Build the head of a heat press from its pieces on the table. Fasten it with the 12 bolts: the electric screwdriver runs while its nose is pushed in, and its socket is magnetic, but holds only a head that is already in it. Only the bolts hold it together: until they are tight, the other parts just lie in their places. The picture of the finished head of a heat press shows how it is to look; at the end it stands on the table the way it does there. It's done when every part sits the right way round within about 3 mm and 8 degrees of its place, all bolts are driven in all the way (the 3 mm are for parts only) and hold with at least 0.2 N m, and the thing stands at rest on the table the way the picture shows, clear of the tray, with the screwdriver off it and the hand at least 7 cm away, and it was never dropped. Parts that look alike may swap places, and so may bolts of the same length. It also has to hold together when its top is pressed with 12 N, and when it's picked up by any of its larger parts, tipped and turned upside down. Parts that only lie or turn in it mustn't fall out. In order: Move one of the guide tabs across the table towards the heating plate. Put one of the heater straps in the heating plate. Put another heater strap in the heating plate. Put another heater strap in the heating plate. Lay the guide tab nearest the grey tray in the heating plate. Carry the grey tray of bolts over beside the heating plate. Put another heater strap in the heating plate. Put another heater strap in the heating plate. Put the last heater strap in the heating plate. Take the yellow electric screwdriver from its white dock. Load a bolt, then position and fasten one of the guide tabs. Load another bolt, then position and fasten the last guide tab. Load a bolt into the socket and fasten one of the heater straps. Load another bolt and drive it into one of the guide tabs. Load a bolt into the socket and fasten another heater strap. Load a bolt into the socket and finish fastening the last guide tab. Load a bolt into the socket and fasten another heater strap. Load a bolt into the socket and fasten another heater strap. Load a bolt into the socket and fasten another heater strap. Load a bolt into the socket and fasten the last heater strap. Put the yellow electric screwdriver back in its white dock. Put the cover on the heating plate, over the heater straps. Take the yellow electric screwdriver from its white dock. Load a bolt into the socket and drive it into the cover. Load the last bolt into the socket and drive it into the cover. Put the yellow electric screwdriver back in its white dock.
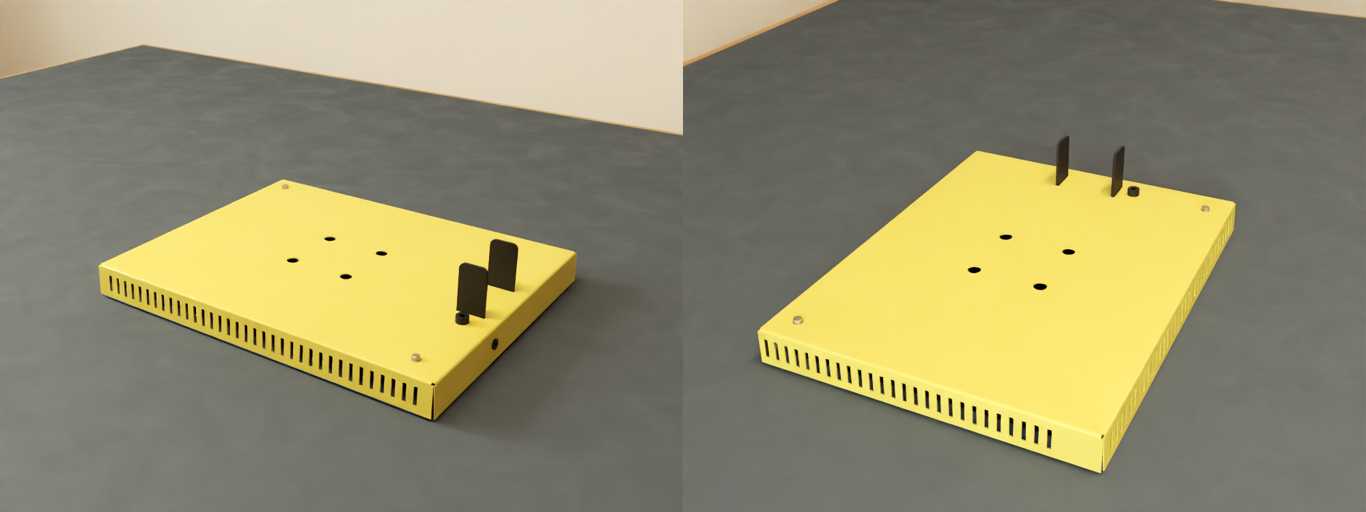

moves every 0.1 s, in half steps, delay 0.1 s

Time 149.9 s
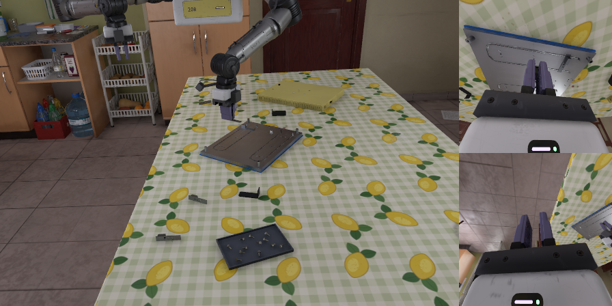C527 R403572589501600500596499528017e342530643 L496619551500600499556500583007e550539603

hold
hold
hold
hold
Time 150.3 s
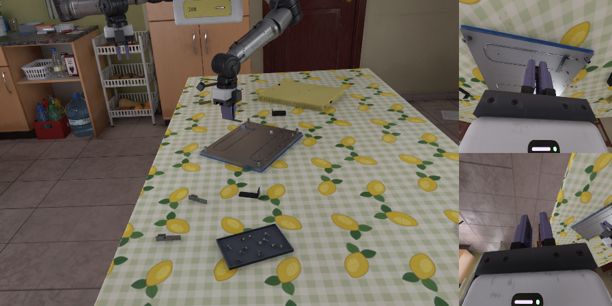C527 R404572590501600500596499528017e342530643 L496619552500600499556501583007e551539604

hold
hold
hold
hold
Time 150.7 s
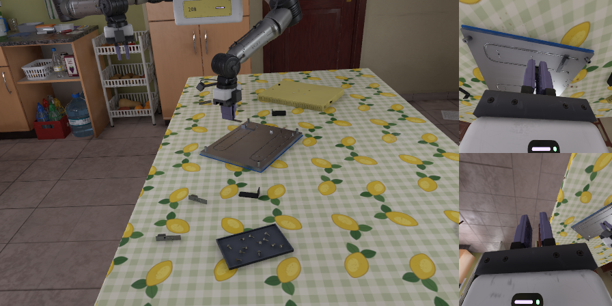C527 R404572590501600500596499528017e342530643 L496619552500600499556501583007e551539604

hold
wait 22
L500506500
L499516497
L498534496
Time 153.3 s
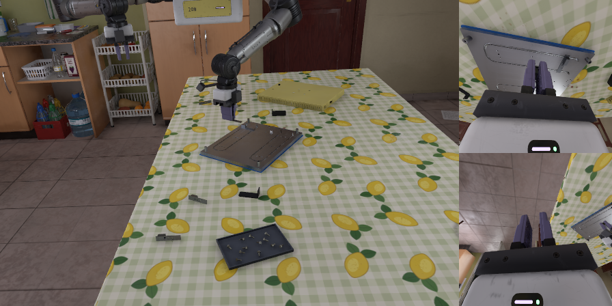C527 R404572590501600500596499528017e342530643 L496620552500600499556500583007e550540604

L496550495
L498552496
L499542497
L499528497
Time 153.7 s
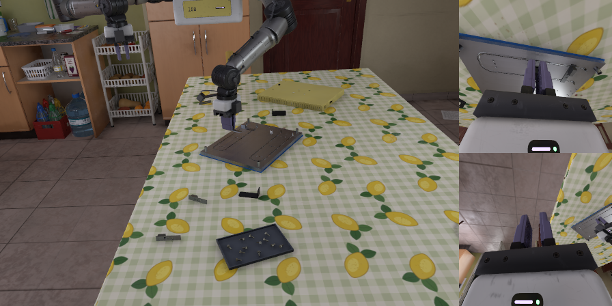C527 R404572590501600500596499528017e342530643 L496630551500600500556500583007e546546605

L501518498
L500508500
hold
L500500500
